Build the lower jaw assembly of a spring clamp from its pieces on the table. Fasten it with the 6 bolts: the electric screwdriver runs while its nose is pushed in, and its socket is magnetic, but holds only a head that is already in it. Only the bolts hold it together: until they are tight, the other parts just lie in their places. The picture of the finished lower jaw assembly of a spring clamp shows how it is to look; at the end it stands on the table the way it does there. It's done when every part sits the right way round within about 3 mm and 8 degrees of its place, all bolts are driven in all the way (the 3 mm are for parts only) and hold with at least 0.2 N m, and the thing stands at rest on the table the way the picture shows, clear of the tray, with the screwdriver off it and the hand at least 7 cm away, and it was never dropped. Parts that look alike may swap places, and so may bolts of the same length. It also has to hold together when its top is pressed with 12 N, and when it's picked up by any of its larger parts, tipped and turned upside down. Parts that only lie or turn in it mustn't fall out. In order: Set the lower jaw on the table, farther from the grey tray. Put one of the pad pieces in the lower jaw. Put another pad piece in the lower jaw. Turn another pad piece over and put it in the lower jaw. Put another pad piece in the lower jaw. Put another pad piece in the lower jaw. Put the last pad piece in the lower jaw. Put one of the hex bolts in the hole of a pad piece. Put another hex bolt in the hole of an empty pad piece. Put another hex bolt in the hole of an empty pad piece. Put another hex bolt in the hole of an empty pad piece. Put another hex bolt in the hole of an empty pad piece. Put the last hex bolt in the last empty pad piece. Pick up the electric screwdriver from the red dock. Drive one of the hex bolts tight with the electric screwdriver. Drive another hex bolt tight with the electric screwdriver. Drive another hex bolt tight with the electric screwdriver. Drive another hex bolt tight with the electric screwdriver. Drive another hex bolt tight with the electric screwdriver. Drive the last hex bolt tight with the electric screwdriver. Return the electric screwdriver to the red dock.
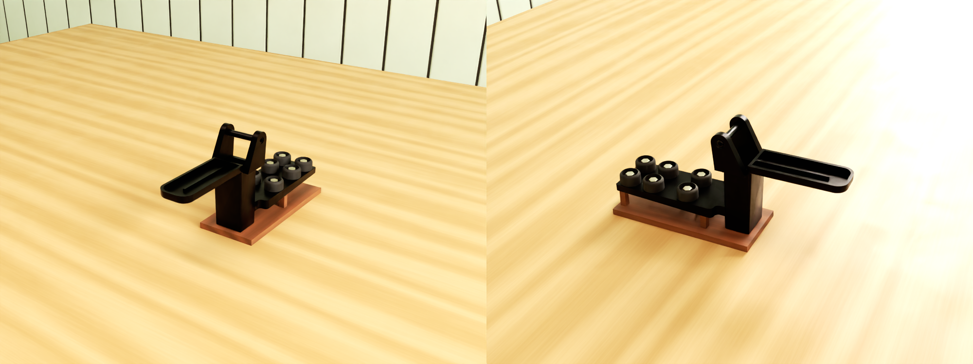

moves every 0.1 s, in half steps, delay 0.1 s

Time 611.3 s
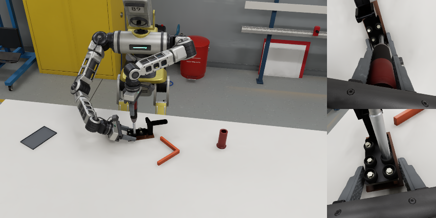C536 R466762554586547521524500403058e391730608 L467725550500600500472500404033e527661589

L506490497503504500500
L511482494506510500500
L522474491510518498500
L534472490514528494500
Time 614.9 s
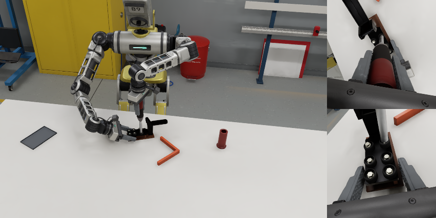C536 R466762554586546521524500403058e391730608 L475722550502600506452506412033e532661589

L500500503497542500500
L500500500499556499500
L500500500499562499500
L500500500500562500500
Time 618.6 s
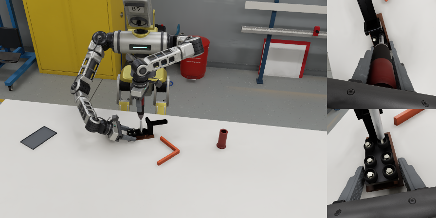C536 R466762554586546521524500403058e391730608 L475721553500600500472500404033e536658591

hold
hold
hold
hold
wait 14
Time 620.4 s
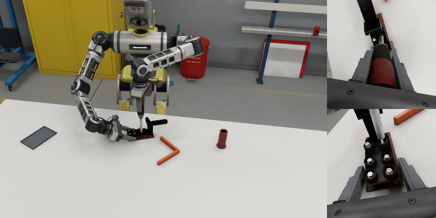C536 R466762554586546521524500403058e391730608 L475721553500600500472500404033e536658591

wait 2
L500498497
L501500493
L501502496
L501506499
L500506500
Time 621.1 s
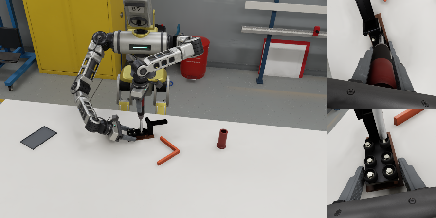C536 R466762554586546521524500403058e391730608 L475721552500600500472500404033e535658591

L500508500e497498500
L500508500
L500510500
L499510499
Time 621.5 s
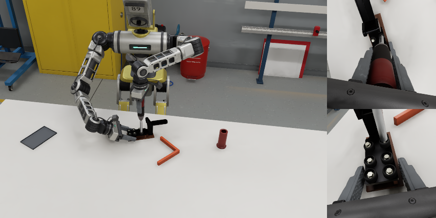C536 R466762554586546521524500403058e391730608 L475722552500600500472500404033e535658591

L500510497
L501510499
L501510501
L503510503
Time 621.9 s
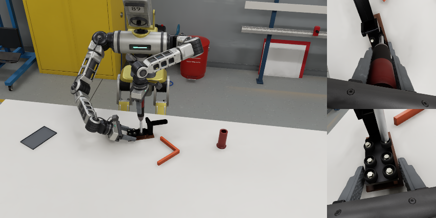C536 R466762554586546521524500403058e391730608 L475723552500600499472499404033e535658591

L504516504
L500512503
L497510500
L499510499
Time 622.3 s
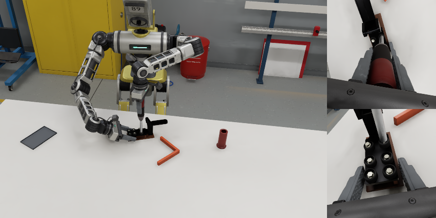C536 R466762554586547521524500403058e391730608 L475723552500600500472500404033e535658591

hold
L500512500
hold
L500512500
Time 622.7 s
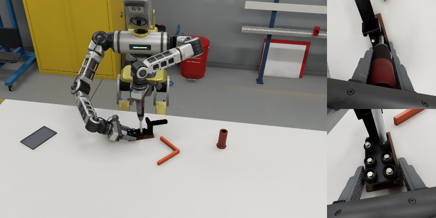C536 R466762554586547521524500403058e391730608 L475723552501600500472500404033e535659591

hold
hold
hold
L500512500
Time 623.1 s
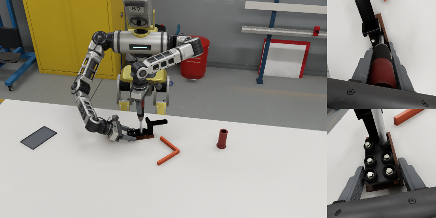C536 R466762554586547521524500403058e391730608 L475723552501600500472500404033e535659591

hold
hold
hold
L501512501
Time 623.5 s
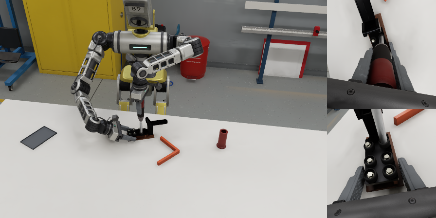C536 R466762554586547521524500403058e391730608 L475724552501600500472500404033e535659591

L503512500
hold
L501510499
hold
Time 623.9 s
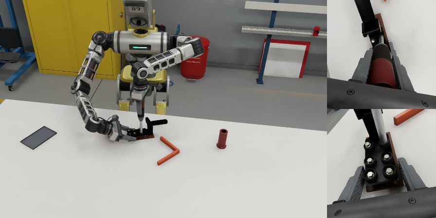C536 R466762554586547521524500403058e391730608 L475724552500600500472500404033e536659591

hold
L500510500
hold
L500510500
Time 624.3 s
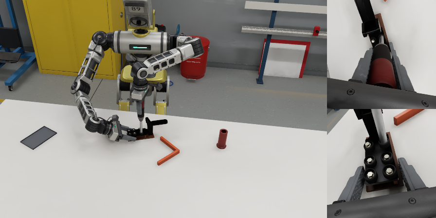C536 R466762554586547521524500403058e391730608 L475724552500600500472500404033e535659591

L500512500
hold
hold
hold
